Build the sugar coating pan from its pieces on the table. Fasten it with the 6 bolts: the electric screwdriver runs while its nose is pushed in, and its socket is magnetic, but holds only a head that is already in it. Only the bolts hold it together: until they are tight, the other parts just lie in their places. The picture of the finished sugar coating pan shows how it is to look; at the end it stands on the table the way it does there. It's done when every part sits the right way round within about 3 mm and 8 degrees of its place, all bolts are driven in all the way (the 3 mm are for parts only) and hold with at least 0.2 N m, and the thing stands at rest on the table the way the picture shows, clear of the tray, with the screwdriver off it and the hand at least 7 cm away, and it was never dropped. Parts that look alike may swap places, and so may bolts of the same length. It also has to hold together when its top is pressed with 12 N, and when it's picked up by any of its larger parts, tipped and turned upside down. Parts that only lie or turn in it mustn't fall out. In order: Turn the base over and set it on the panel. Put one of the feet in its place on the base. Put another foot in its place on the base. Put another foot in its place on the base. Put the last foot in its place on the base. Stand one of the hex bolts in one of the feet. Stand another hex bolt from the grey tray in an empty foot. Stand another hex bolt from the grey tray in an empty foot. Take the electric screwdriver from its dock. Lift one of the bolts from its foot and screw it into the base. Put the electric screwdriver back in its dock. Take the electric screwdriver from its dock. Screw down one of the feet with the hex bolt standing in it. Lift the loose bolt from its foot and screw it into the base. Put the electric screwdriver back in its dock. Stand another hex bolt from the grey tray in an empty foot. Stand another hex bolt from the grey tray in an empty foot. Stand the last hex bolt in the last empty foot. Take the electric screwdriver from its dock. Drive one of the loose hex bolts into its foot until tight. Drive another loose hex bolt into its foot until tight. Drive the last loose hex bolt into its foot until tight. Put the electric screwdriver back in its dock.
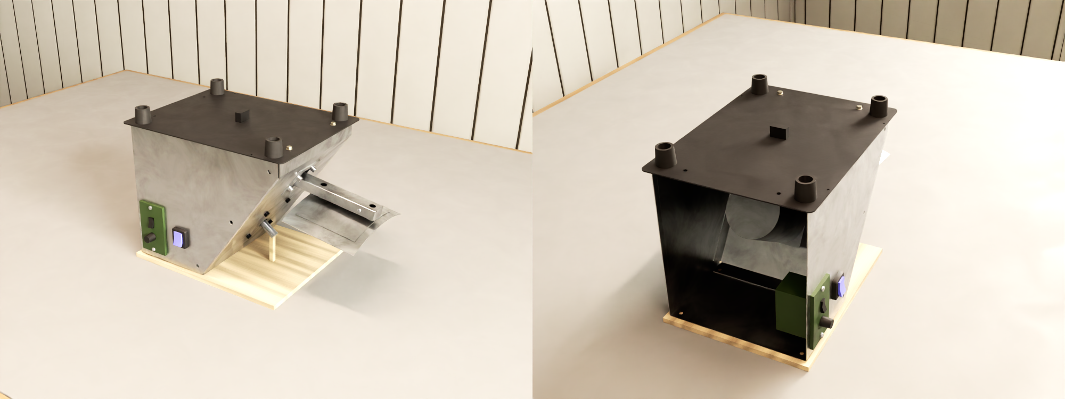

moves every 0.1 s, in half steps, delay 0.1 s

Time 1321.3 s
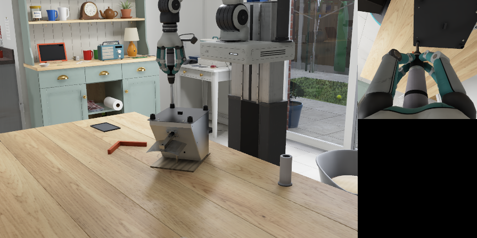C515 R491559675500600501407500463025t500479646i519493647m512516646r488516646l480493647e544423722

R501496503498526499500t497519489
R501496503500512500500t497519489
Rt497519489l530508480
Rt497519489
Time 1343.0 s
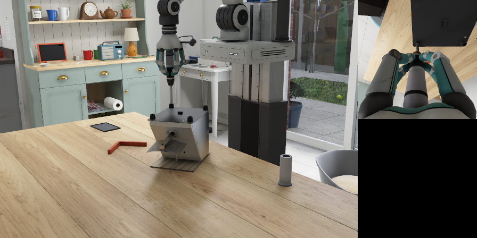C515 R490560674500600501404500473025t500479646i519494647m512516646r488516647l480493647e542423720

R501504503t497519489
R501506503t497519489
Rt497519489
Rt497519489
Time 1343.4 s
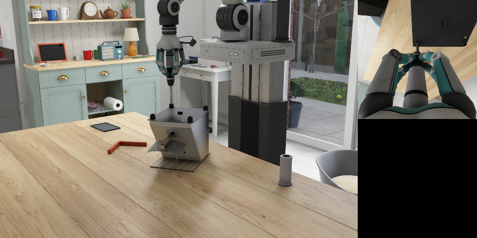C515 R490561674500600501404500473025t500479646i519494647m512516646r488516647l480493647e542424720

Rt497519489m487482486
R501504503t497519489
Rt497519489
R501506503t497519489
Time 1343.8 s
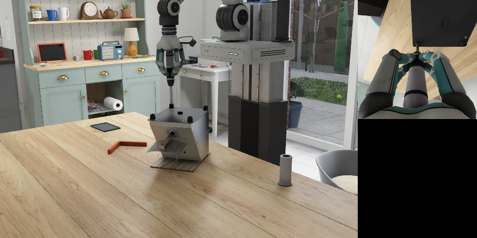C515 R490561674500600501404500473025t500479646i519493647m512516646r488516647l480493647e542424720

Rt497519489
Rt497519490m487482487
Rt497519490
R501506503t497519490
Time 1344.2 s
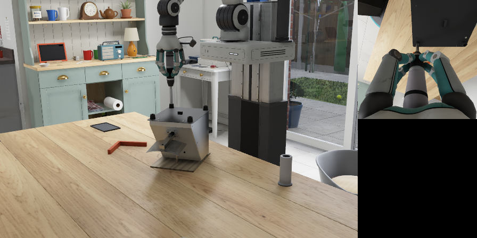C515 R490561674500600501404500473025t500479646i519493647m512516646r488516647l480493647e542424720

Rt497519489
Rt497519489
Rt497519489
Rt497519489
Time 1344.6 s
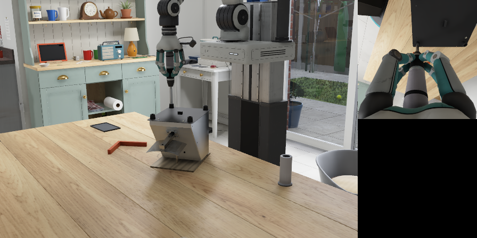C515 R490561674500600501404500473025t500479646i519493647m512516646r488516647l480493647e542424720

Rt497519489
Rt497519489
Rt497519489
Rt497519489
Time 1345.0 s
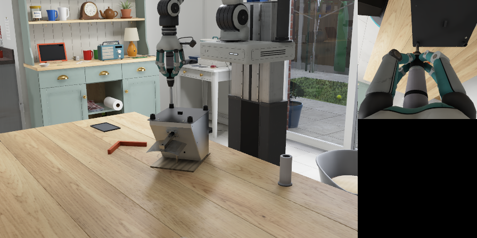C515 R490562674500600501404500473025t500479646i519493647m512516646r488516647l480493647e542424720

Rt497519489
Rt497519489
Rt497519489
R501506503t497519489
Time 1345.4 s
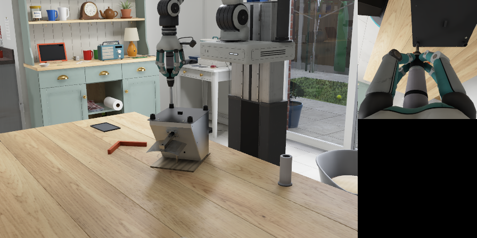C515 R490562674500600501404500473025t500479646i519493647m512516646r488516647l480493647e542424720

Rt497519489
Rt497519489
Rt497519489
Rt497519489
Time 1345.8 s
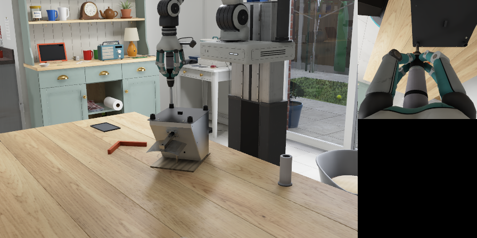C515 R490562674500600501404500473025t500479646i519493647m512516646r488516647l480493647e541424719

R501506503t497519489
Rt497519489
Rt497519489
Rt497519489
